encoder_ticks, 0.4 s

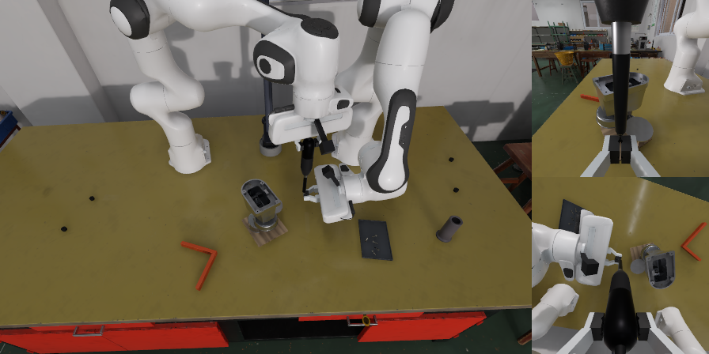R joints 6 5 47 105 -4 72 39, 421 94 397, 0 0 -100, 26 -97 0, 33. L joints 5 9 5 151 97 78 20, 422 104 188, 0 -99 -14, -100 0 0, 2. Camera 969 -6 884, -67 -2 -74, 2 100 -4
2121,2104,2581,3238,2004,2869,2496,33,2110,2152,2106,3768,3150,2940,2272,2

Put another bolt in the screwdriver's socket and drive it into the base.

2123,2108,2580,3248,2001,2858,2499,23,2110,2152,2106,3768,3150,2940,2272,0
